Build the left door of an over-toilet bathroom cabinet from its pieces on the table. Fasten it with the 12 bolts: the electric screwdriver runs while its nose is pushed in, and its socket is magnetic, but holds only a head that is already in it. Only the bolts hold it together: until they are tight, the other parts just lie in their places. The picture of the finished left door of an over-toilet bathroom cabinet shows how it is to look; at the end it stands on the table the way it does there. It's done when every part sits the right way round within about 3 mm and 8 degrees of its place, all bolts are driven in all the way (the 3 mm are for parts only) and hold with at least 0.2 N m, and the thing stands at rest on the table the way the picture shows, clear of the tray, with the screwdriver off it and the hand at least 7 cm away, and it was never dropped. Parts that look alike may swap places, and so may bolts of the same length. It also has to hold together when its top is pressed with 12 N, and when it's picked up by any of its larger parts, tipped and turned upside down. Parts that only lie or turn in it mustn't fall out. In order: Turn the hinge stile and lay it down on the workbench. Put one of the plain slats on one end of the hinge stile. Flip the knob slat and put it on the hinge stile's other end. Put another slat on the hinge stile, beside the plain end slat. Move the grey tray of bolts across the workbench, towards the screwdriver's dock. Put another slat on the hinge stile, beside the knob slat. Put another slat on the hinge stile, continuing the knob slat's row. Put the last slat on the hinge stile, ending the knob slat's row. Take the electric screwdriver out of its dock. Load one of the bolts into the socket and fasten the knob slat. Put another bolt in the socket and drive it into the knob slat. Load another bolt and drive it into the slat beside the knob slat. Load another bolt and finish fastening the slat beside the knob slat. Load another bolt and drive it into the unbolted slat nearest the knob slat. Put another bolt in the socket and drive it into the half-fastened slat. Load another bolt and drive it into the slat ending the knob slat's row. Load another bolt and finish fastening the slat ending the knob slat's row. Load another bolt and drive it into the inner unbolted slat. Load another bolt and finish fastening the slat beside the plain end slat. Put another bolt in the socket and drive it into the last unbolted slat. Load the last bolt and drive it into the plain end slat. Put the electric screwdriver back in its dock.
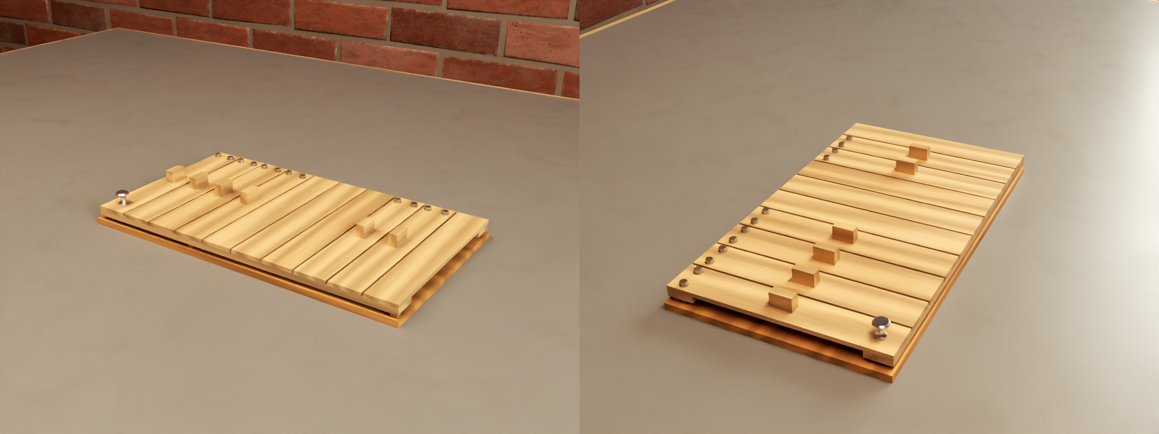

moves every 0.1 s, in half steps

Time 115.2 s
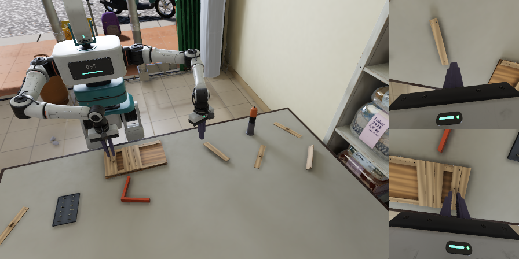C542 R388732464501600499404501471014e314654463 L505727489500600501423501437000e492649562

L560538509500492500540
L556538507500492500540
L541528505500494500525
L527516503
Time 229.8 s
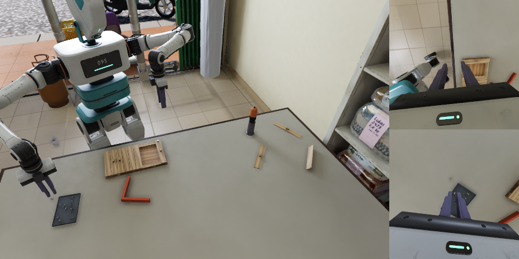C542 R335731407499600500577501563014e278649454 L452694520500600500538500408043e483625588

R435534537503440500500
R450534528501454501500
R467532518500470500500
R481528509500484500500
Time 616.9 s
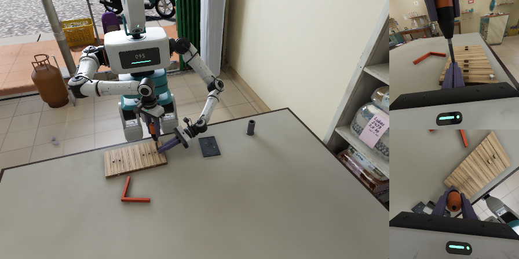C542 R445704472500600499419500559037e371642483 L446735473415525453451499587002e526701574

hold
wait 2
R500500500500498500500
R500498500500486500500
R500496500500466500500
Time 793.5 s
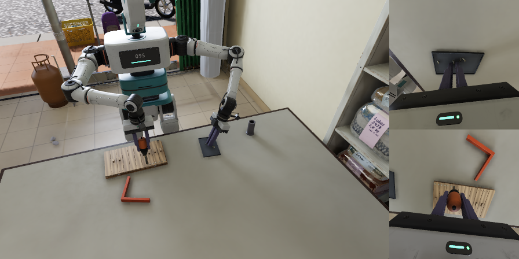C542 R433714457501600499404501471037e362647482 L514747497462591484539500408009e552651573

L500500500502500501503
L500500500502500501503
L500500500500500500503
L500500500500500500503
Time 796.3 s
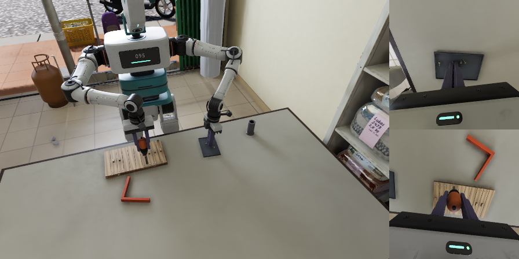C542 R433714457501600499404501471037e362647482 L515748498491600497539500408002e548647561

hold
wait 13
R499504504
R498502506
hold
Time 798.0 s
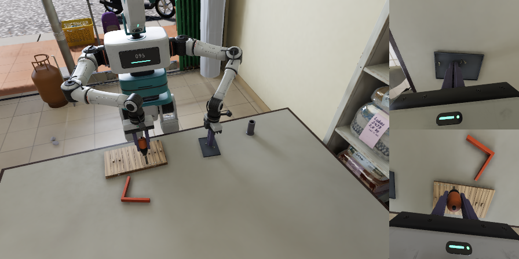C542 R433714457501600499404501471037e362647482 L515748498491600497539500408002e548647561

hold
R500498500
R498498499
R499498497
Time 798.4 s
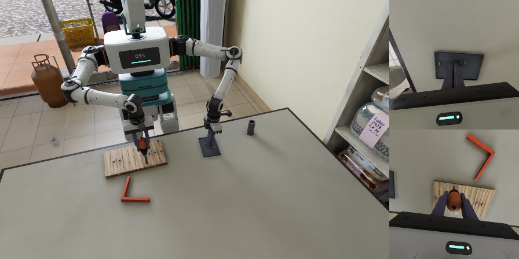C542 R433715458501600500404501471037e362647482 L515748498491600497539501408002e548647561

hold
R503498499
hold
R502496501
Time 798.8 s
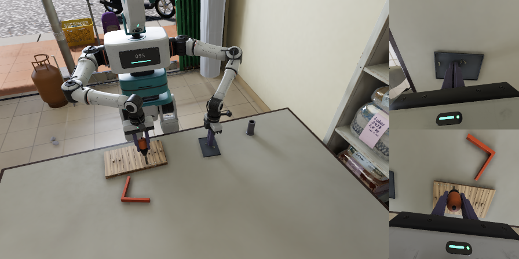C542 R433715457501600500404501471037e362647482 L515748498491600497539501408002e548647561

R502496501
R501498503
R500498504
R499498502
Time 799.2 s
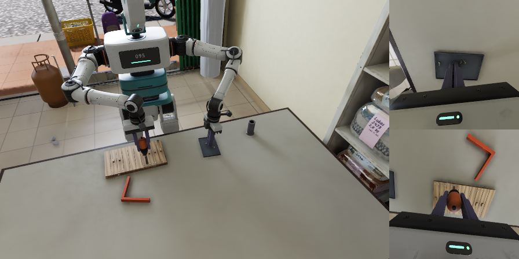C542 R433715458501600499404500471037e362647482 L515748498491600497539501408002e548647561

R496498499
hold
R500500500
hold
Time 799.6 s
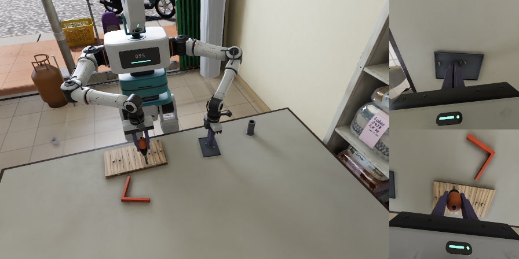C542 R433715458501600500404501471037e362647482 L515748498491600497539501408002e548647561

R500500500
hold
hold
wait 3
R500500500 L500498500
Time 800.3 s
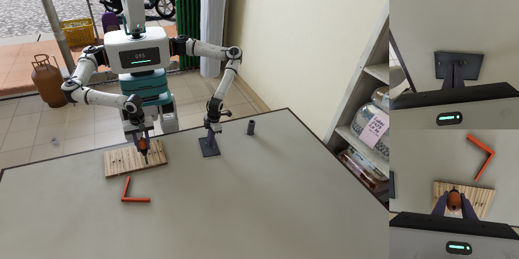C542 R433715457501600500404501471037e362647482 L515748498491600497539501408002e548647561

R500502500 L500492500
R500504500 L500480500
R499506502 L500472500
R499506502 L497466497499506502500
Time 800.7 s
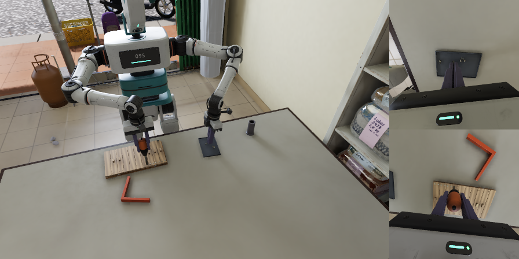C542 R433716457501600500404501471037e362648482 L515744498491600496539500408002e548645562

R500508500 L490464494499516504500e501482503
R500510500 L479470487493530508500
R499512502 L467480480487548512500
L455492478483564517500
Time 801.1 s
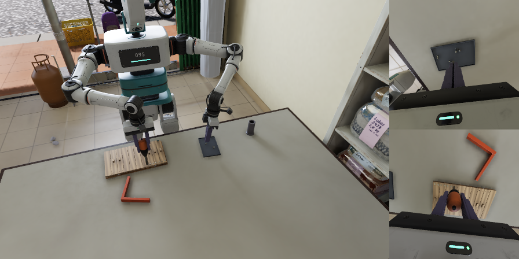C542 R433717458501600499404500471037e362647482 L510737495482598493510495401003e549643563

L445496471477574519500
R498508499 L439498469471578519500
L435496468467580519500
L435496468461578517500
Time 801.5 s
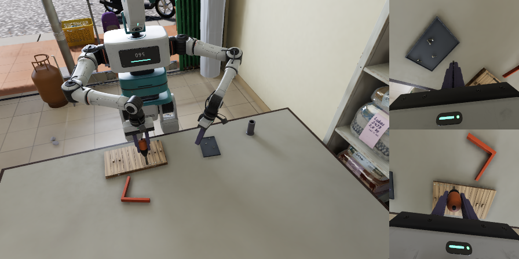C542 R433717457501600500404501471037e362648482 L496737488463592488456472415002e548648562

L435496470457576515500
L436494472454574514500
L436490472450574512500
R497510501 L434490476446572511500
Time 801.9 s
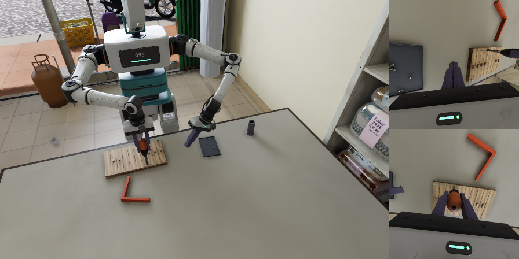C542 R433717457501600500404501471037e362648482 L481735482446582483425444466002e546655560

R499510502 L434490476444568512500
L434490478440564510500e492538493
R498510499e498506499 L433490480436562509500
L434490482434558508500
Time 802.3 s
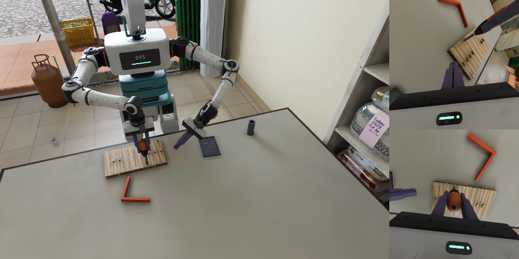C542 R433717457501600500404501471037e362648482 L468733478432570478426437524002e544664558

L436490483432554507500
L436492483429552506500e474550500
L433492484424548506500
L435494485427542505500
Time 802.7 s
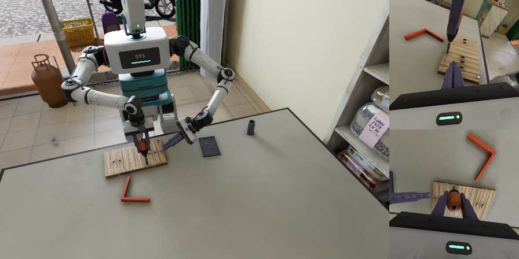C542 R433717457501600500404501471037e362647482 L452731474418551474454468582002e538676558

R500510500 L441500487434534504500
L441504485447526503500
L442514483465516501500
R498510499 L442518483480508501500
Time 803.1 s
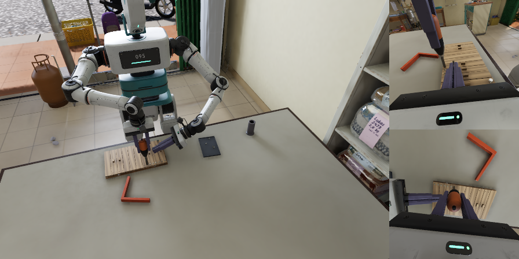C542 R433717457501600500404501471037e362647482 L439732471413540473469498595002e530687556

L445522482
R500510500 L448524484
R499510502 L456524487
L468522489
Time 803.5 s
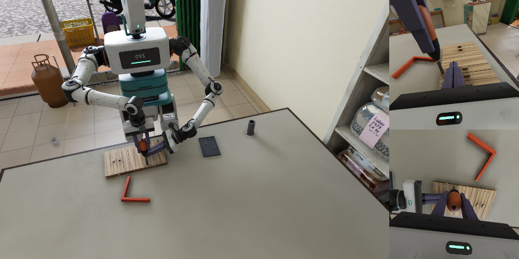C542 R433717457501600499404500471037e362647482 L428737468412540473470499595002e522692551

L481520493
L491516496
L496510499
hold
